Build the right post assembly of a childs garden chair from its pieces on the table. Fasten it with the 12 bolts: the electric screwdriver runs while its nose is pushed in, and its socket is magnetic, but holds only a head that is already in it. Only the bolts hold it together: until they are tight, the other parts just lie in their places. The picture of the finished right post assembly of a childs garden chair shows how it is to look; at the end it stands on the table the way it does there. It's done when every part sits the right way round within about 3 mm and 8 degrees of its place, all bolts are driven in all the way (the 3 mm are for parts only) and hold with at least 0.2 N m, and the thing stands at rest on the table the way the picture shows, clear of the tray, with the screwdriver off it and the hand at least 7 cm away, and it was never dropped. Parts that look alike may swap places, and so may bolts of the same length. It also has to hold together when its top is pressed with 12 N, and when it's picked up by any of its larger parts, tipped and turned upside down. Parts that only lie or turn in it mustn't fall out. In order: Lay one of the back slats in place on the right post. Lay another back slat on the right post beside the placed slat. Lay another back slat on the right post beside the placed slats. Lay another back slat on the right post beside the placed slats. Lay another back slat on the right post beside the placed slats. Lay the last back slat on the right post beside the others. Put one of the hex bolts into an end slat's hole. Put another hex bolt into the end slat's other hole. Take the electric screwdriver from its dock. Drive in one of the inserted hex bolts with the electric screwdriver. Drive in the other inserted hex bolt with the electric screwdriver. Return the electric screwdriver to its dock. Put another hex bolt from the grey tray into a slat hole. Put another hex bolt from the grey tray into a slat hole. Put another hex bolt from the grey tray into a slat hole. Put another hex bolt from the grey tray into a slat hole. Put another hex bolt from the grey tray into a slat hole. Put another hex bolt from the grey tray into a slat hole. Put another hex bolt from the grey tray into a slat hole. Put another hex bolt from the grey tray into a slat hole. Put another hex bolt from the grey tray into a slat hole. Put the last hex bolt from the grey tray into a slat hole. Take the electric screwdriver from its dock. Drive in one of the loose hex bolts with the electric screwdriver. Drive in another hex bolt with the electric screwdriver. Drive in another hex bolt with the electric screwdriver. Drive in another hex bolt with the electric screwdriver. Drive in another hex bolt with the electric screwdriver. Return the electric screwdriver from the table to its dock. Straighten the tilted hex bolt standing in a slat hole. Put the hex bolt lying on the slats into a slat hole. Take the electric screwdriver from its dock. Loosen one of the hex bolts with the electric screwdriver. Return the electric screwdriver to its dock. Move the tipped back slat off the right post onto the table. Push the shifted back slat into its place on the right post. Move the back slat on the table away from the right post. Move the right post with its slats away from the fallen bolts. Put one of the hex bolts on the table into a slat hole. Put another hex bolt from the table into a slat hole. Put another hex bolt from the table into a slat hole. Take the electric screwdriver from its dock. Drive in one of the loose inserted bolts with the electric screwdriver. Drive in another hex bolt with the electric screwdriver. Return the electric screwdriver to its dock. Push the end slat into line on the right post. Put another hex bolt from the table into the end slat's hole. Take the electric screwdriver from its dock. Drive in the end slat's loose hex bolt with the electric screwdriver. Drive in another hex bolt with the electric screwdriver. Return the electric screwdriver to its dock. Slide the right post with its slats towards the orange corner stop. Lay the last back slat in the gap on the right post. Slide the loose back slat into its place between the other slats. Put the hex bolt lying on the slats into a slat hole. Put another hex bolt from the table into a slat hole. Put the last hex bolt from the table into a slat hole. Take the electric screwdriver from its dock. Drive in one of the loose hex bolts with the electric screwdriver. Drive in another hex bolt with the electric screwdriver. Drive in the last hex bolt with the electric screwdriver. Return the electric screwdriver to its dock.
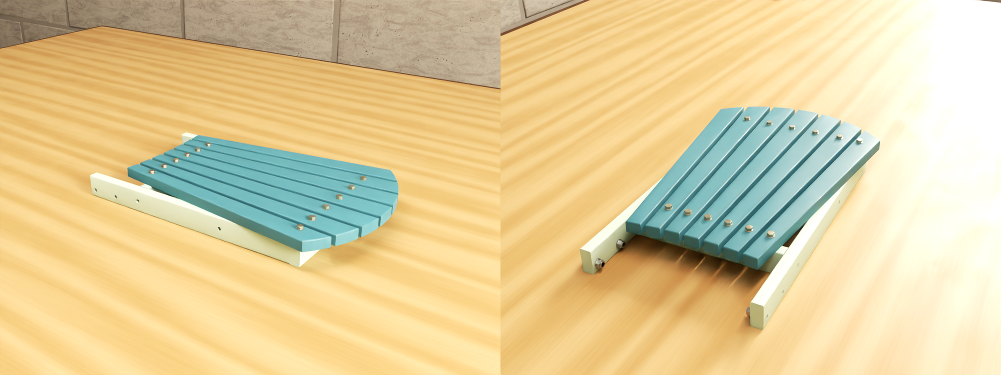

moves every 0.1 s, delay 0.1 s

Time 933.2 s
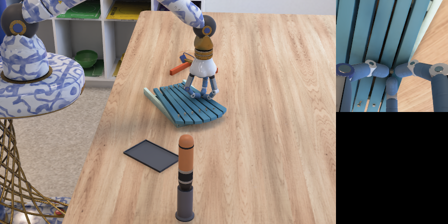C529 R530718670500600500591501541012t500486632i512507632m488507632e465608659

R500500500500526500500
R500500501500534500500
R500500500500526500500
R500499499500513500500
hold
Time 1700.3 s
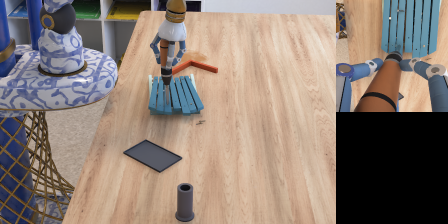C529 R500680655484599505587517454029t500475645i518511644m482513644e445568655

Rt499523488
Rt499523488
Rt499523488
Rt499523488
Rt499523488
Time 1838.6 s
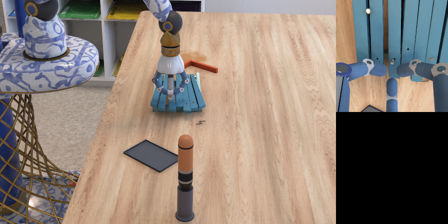C529 R503711659500600500586500449019t500482633i515509632m485509632e451587674

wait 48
Rt500501500
R499501500501500498500m501500500
R499502500503500495500t500505497i495497497m505497497
R499503500505500493500t500509494i489493492m511493492
R499504500506500493500t500513492i484490488m516491488
R499504501506500493500i488493491m512493491
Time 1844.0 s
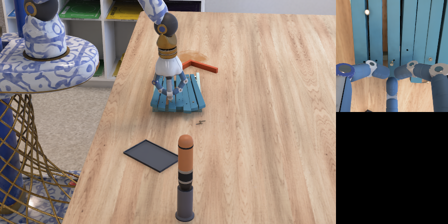C529 R503712659508599507586497449000t500491628i507503626m494503626e448587669

R499504500505500492500t500495505i506504506m494504506
R498504500505500492500i506504506
R498504500505500492500
R499503501504500494500
R500503501
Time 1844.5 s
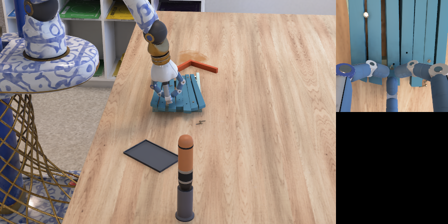C529 R502714660520597515585491449012t500486632i512507632m488507632e442588659

R501504501501500499500
R501504500
R500503500
R500502500
R501502501
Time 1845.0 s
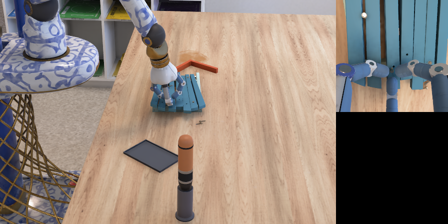C529 R503716660521597516585490449012t500486632i512507632m488507632e443589658

R501502500
hold
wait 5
Rt500502500i499499500m501499500
Rt500505500i496498500m504498500
Rt500505500
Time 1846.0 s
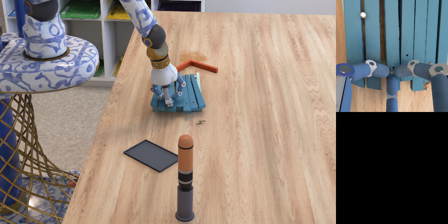C529 R503717660521597516585490449011t500487633i512507632m488507632e443590658

Rt500505500i496498500m504498500
Rt500505500i496498500m504498500
Rt500505500i496497500m504498500
Rt500500499i500500499m504497500
Rt500502498i496498497m502498498
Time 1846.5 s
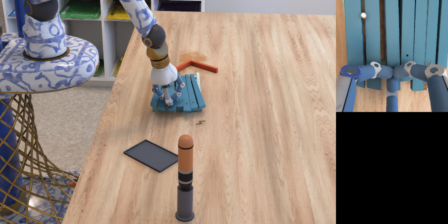C529 R503716660521597516585490449001t500493634i508505634m493504633e443590658

Rt500505496i493496494m505497495
Rt500508494i490494492m508495492
R500500500
hold
hold
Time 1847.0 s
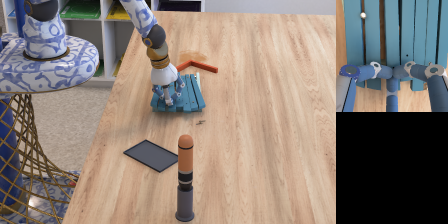C529 R503717660521597516585490449000t500492633i508505633m493504633e443590658

hold
hold
hold
hold
Rm508495493
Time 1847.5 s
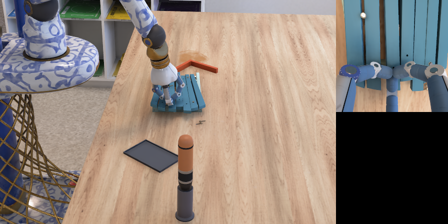C529 R503717660521597516585490449000t500492633i508505633m493504633e443590658

hold
hold
hold
Rt500507495
hold
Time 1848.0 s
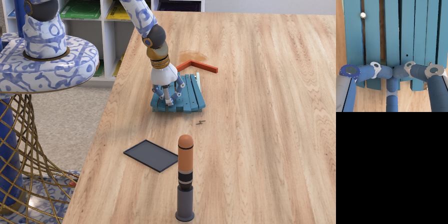C529 R503717660521597516585490449001t500492633i508505633m493504633e443590658

hold
hold
hold
R500500500500497500500
R500500500498490499500
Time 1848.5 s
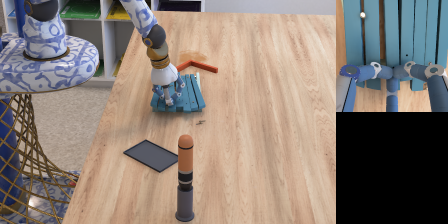C529 R503717660521597516585490449000t500493633i508505633m493504632e443590658

R499499500496484497500
R499499500496482497500
R499499500497487498500m508496494
R500500499500502500500i490494492m507496494
Rt500506497i492495494
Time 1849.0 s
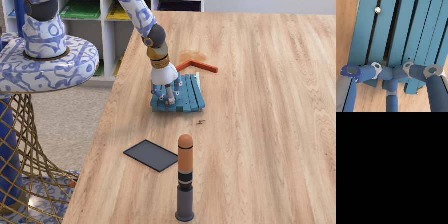C529 R503716660520597516594485470000t500494631i506504632m495503631e442590656

hold
hold
Rt500506496
hold
hold
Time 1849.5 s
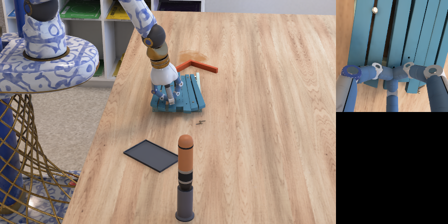C529 R503716660521597516593486465000t500495632i506504632m495504631e442590657

hold
hold
hold
hold
hold
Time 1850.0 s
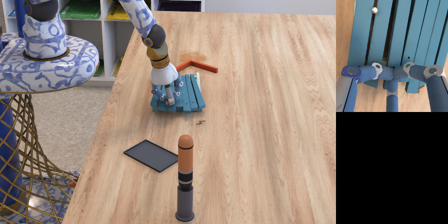C529 R503716660521597516593486465000t500495632i506504632m495504631e442590657

hold
hold
hold
hold
hold
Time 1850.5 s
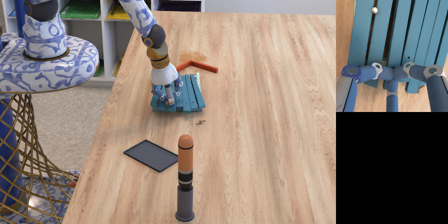C529 R503716660521597516593486465000t500495632i506504632m495504631e442590657

hold
hold
hold
hold
hold
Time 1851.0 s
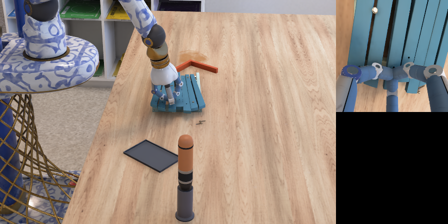C529 R503716660521597516593486465000t500495632i506504632m495504631e442590657

hold
hold
hold
hold
hold
